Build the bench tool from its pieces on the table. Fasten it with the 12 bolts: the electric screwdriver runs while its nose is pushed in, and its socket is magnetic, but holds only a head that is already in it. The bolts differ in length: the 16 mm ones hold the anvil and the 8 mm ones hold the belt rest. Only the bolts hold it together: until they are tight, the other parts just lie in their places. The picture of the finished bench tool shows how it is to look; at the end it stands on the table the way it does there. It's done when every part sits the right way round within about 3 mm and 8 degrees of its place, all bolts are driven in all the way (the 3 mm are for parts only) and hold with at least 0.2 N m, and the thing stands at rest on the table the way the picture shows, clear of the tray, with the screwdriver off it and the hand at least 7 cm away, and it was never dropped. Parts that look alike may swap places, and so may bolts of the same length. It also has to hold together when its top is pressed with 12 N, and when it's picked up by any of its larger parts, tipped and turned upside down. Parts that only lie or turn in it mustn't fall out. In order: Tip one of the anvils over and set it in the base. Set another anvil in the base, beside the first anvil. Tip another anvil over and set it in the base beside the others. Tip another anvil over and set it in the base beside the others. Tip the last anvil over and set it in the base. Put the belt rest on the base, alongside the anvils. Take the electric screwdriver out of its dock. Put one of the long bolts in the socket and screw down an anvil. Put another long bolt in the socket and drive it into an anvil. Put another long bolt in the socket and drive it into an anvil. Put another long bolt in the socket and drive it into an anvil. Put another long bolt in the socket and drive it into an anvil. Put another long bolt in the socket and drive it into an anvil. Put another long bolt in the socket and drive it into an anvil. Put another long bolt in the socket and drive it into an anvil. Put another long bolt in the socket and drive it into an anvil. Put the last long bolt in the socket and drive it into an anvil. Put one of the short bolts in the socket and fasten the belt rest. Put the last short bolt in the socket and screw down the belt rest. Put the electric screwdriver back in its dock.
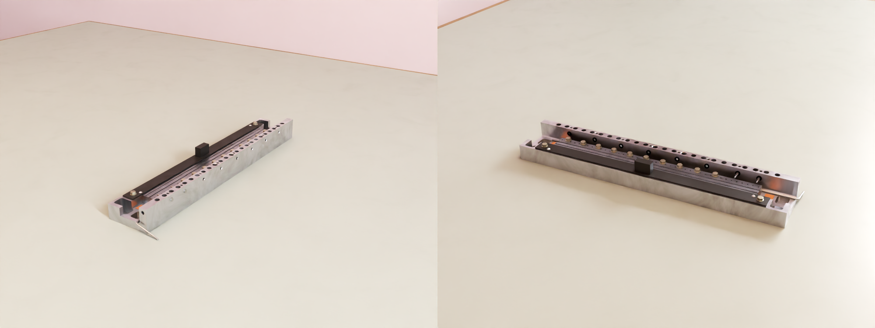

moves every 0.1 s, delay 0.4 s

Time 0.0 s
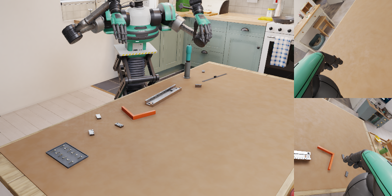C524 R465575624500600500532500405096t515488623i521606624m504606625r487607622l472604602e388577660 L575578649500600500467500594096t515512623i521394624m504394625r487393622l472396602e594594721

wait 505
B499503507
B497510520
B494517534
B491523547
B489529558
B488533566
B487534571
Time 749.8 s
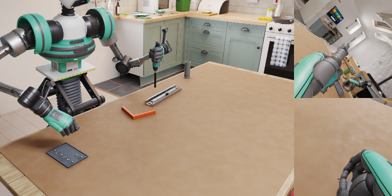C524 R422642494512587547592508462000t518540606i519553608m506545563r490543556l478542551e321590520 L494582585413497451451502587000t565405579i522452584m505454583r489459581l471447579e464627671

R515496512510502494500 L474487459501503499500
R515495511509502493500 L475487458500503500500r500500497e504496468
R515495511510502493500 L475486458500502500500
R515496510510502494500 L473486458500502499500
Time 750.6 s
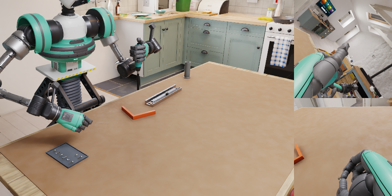C524 R436638505530565570591502459000t518540606i519553608m506545563r490543556l478542551e328603524 L472570550408496460460502592000t565404579i522452583m505454583r489459581l471447579e470624647

R514496511510502494500 L477493467500502499500e513482481
R515495511510502494500 L485504479e508490493
R516496511510502494500 L492509490e505496502
R516497512510501493500 L498507497
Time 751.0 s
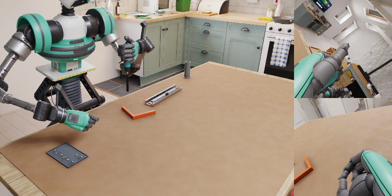C524 R443636510537549579590500457000t518540606i519553608m506545563r490543556l478542551e333609527 L458564530406496466465502594000t565404579i522452583m505454583r489459581l471447579e477617637

R516496512510501493500i503485488
R515496511510502494500
R515495512510502494500
R514495513510502494500
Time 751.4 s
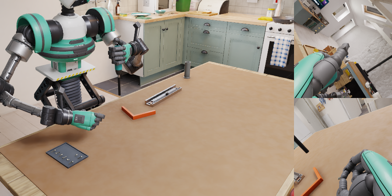C524 R450634515543532584589498455000t518540606i519553608m506545563r490543556l478542551e338615530 L454567524406496466466502594000t565404579i522452583m505454583r489459581l471447579e479614635

R514496513510502494500
R515497512510502493500
R516497511510501493500
R516496511510501494500
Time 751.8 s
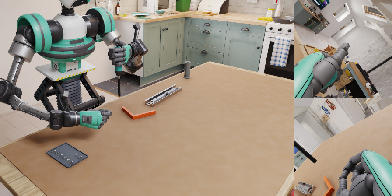C524 R456632519547517587588497453000t518540606i520553608m506545563r490543556l478542551e343620535 L454567524406496466466502594000t565404579i522452583m505454583r489459581l471447579e479614635

R516495512510502494500
R514494511509502494500e512508511
R511491509508501495500
R507487506505501497500
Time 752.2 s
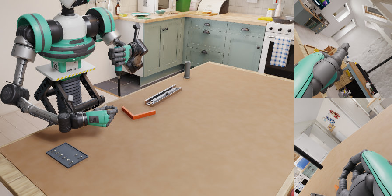C524 R464629525549497587587496450000t518540606i520553608m506545563r490543556l478542551e350625541 L454567524406496466466502594000t565404579i522452583m505454583r489459581l471447579e479614635

R503488503
R500493501501500499500
hold
R500499501500500500500
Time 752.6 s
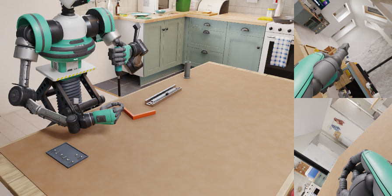C524 R469626529550484585586496448000t518540606i520553608m506545563r490543556l478542551e354628545 L454567524406496466466502594000t565404579i522452583m505454583r489459581l471447579e479614635

hold
hold
Ri503485488
hold
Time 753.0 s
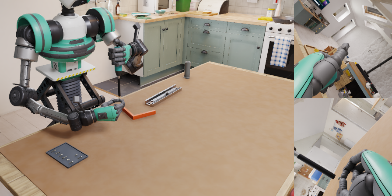C524 R469623529550482585585495448000t518540606i520553608m506545563r490543556l478542551e353628545 L454567524406496466466502594000t565404579i522452583m505454583r489459581l471447579e479614635

hold
hold
hold
hold
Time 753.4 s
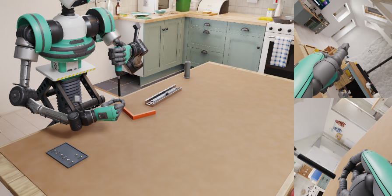C524 R469623529550482585585496448000t518540606i519553608m506545563r490543556l478542551e353628545 L454567524406496466466502594000t565404579i522452583m505454583r489459581l471447579e479614635

hold
hold
hold
hold
hold
hold
hold
hold
hold
hold
hold
Rt502515491
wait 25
Rt502514491
hold
hold
hold
hold
hold
hold
hold
hold
hold
hold
L500499500500497499500
R499499502 L501499498500493499500
R499499503 L502500496500489499500
R500499502 L503501495500484500500
L502500495500482500500
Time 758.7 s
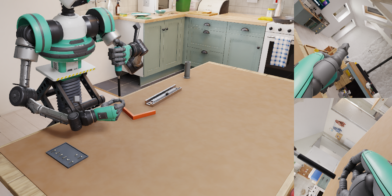C524 R469624529550482585585496448000t518540606i519553608m506545563r490543556l478542551e353628545 L454567524406496465465502594000t565404579i522452583m505454583r489459581l471447579e479614635

L501499496500482499500
L501498497500484499500
L501498497500488500500e486509497
L501498498500493500500r500500497
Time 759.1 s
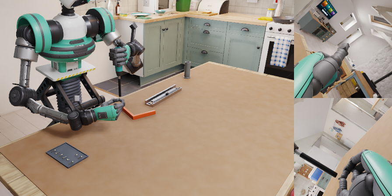C524 R469623530550483585585496448000t518540606i519553608m506545563r490543556l478542551e353628545 L456567521416496445445502584000t565404579i522452583m505454583r489459581l471447579e478616639

L500499499
hold
hold
hold
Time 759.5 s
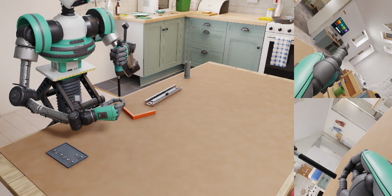C524 R469623530550482585585496448000t518540606i519553608m506545563r490543556l478542551e353628545 L457567519427496432432502573000t565404579i522452583m505454583r489459580l471447579e473620639

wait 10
Ri504484487
hold
hold
hold
hold
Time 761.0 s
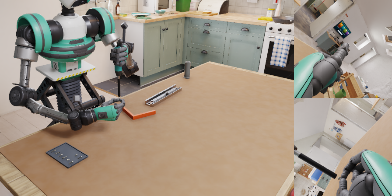C524 R469623530550482585585496448000t517540606i519553608m506545563r490543556l478542551e353628545 L457567519428496431431502572000t565404579i522452583m505454583r489459580l471447579e473620639

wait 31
Rt502514492
hold
hold
hold
hold
hold
hold
hold
R499499500
R498497500500498500500
R498496500500497500500
R499496500
R499497499
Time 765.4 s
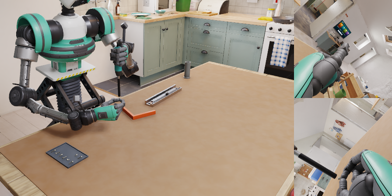C524 R469623530550482585585496448000t517540606i519552608m506545562r490543556l478542551e353628545 L457567519428496431431502572000t565404579i522452583m505454583r489459580l471447579e473620639

R501498499
R502498499
R501498501
R500499502 L500500500501500500500
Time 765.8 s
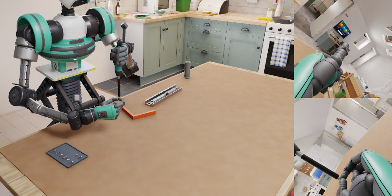C524 R469622529548483586587496450000t517540606i519552608m506545562r490543556l478542551e353627544 L457567519428496431431502572000t565404579i522452583m505454583r489459580l471447579e473620639

R499499502
R498498501
R498498499
R500498499 Lr500500496
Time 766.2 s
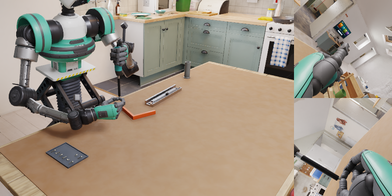C524 R469622530548482586587496450000t517540606i519553608m506545562r490543556l478542551e353627544 L457567519428496431431502572000t565404579i522452583m505454583r489460580l471447579e473620638

R501498499
R501497500
R500497501
R500497502
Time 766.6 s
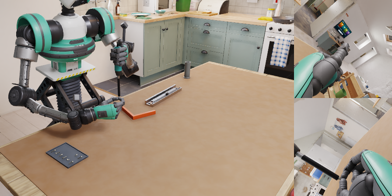C524 R469622529548482586587496450000t517540606i519553608m506545562r490543556l478542551e353627544 L457567519428496431431502572000t565404579i522452583m505454583r489460580l471447579e473620638

R500499500 L500499500
R500500500
L500499501500500500500
hold
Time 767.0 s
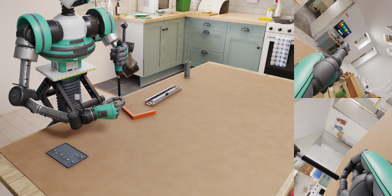C524 R469621530548482586587496450000t517540606i519553608m506545562r490543556l478542551e353627544 L457567519428497431431502572000t565404579i522452583m505454583r489460580l471447579e473620638

L499499501
hold
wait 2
Ri504484486
hold
